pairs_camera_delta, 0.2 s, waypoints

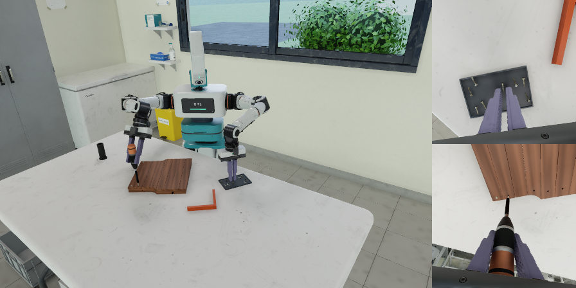R -398 80 1467, -17 98 -7, 92 13 -37, 36. L 83 172 1567, 4 90 44, -95 17 -27, 10. Base. Camera 875, -4 -90 -44

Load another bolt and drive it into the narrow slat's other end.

R: position x=+1 y=+6 z=+4 rotation rx=+0.0 ry=+0.0 rz=-0.1 grip=-36 | L: position x=+1 y=+16 z=+8 rotation rx=-0.2 ry=-0.6 rz=-0.1 grip=+1 | base forward=+0 left=+0 turn_left=+0.0
